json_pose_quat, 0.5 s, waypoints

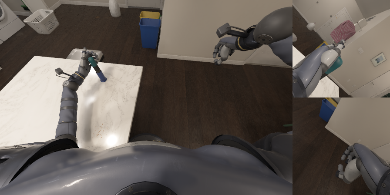R 471 -329 275, 0 -1 -100, 98 -21 0, 6, tips 18 32 106, 18 62 108, 6 44 74, -10 41 66, -21 39 60. L 604 278 186, 35 -93 12, -93 -36 -9, 0, tips 64 -96 79, 23 -81 105, 5 -85 111, -14 -79 106, -32 -69 92. Base. Camera 114 -2 598, 46 -1 -89, -2 -100 0
{"right": {"position": [0.471, -0.329, 0.275], "rotation": [0.004, 0.777, 0.629, -0.001], "gripper": 0.006, "thumb": [0.018, 0.032, 0.106], "index": [0.018, 0.062, 0.108], "middle": [0.006, 0.044, 0.074], "ring": [-0.010, 0.041, 0.066], "little": [-0.021, 0.039, 0.060]}, "left": {"position": [0.604, 0.278, 0.186], "rotation": [0.396, 0.527, -0.401, 0.636], "gripper": 0.000, "thumb": [0.064, -0.096, 0.079], "index": [0.023, -0.081, 0.105], "middle": [0.005, -0.085, 0.111], "ring": [-0.014, -0.079, 0.106], "little": [-0.032, -0.069, 0.092]}, "base": [0.000, 0.000, 0.000]}

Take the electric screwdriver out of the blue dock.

{"right": {"gripper": 0.007, "ring": [-0.010, 0.040, 0.066]}, "left": {"position": [0.588, 0.271, 0.185], "thumb": [0.065, -0.096, 0.080], "middle": [0.005, -0.084, 0.111], "ring": [-0.014, -0.079, 0.105], "little": [-0.032, -0.068, 0.091]}}
